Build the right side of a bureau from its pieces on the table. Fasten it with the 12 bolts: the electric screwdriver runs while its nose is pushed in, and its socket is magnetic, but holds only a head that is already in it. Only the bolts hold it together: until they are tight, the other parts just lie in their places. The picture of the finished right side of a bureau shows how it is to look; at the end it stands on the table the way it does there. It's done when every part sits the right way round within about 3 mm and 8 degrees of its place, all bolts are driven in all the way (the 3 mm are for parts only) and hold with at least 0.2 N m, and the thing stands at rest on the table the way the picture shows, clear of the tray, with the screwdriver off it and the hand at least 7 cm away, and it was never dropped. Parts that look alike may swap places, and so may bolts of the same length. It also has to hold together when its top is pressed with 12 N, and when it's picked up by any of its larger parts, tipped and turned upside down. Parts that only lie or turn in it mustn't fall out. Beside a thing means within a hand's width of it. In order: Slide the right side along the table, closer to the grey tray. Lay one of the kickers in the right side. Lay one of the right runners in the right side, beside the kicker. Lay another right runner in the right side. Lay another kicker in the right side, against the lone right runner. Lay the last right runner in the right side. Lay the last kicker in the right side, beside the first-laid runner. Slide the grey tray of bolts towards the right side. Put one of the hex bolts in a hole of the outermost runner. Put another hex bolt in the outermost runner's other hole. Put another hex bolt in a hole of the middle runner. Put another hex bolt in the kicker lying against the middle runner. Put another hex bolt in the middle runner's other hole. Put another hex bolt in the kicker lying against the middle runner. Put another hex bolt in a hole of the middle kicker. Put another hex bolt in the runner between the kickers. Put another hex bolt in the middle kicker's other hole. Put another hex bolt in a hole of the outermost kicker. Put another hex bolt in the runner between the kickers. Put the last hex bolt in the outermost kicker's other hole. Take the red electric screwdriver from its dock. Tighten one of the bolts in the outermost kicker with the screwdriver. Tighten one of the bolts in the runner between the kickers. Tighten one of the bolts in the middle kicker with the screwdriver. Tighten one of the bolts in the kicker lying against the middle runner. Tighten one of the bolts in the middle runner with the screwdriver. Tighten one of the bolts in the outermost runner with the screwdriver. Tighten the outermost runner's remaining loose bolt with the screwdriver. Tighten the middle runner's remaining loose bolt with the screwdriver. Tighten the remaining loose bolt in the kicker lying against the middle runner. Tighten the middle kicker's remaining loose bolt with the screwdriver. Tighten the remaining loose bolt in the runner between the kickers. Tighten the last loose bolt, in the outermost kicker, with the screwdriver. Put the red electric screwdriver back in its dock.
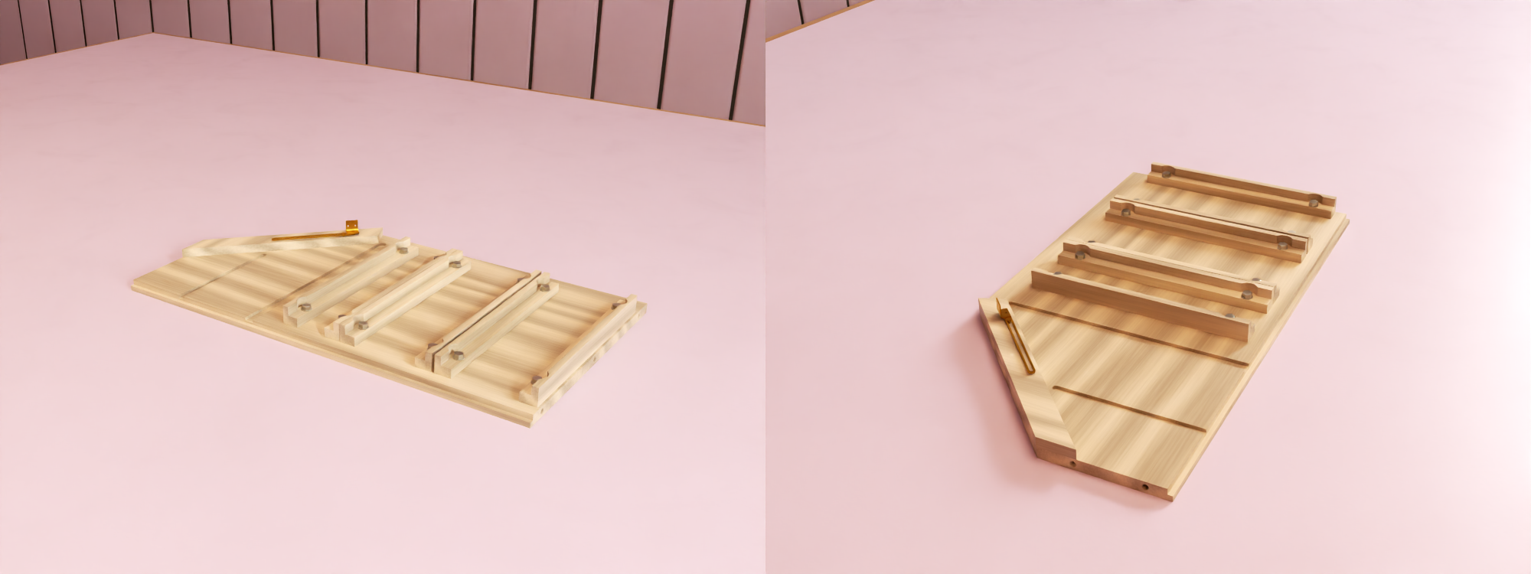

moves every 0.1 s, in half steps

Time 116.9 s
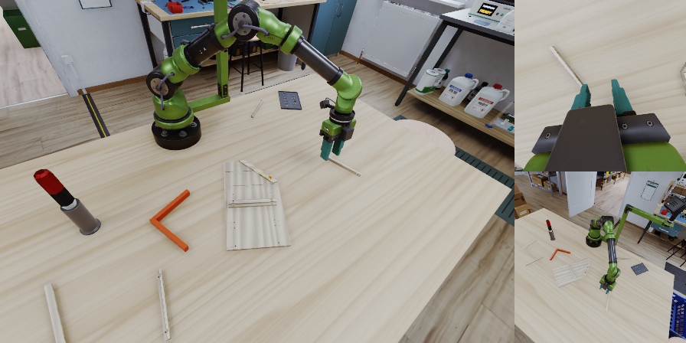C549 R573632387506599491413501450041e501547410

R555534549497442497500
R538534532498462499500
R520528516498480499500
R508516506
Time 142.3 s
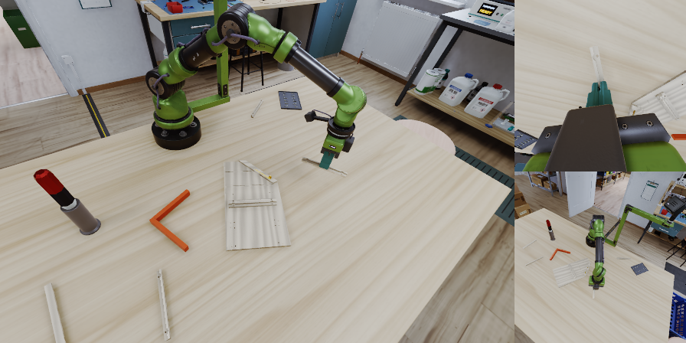C549 R562629370501600501458501409003e494544396

R428488429500476502500
R426492429499476502500
R424498432498476500500
R423502434500476500500
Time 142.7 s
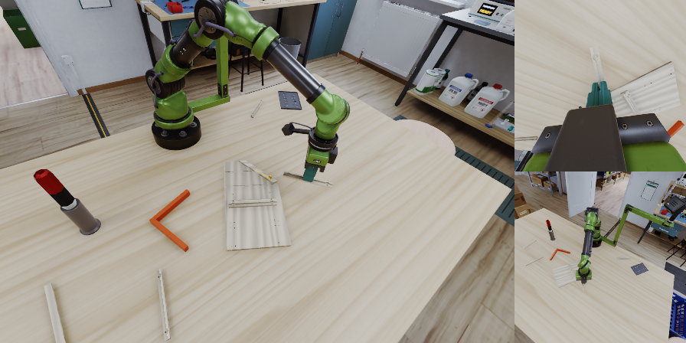C549 R546628355501600500475500403003e484538389

R421504435500478502500
R421506435500478502500
R419510437500476500500
R420516441500476500500
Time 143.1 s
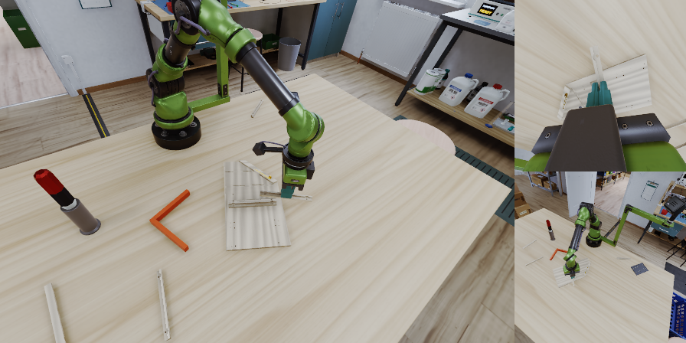C549 R529629341500600501493501400003e475536384

R423522446500478500500
R426528450500480502500
R437532460500482502500
R461532474498488500500
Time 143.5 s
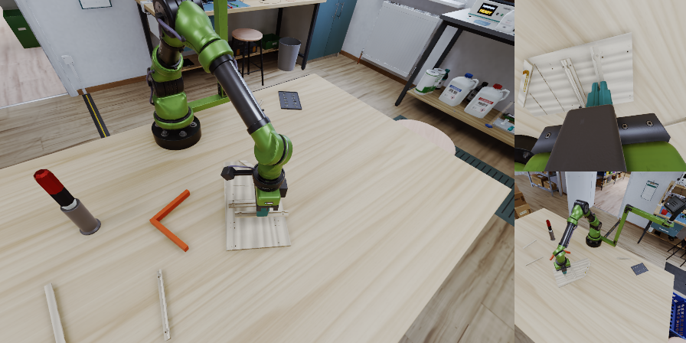C549 R513635330500600501508501400003e468536378

R483526490
R495514497
hold
hold
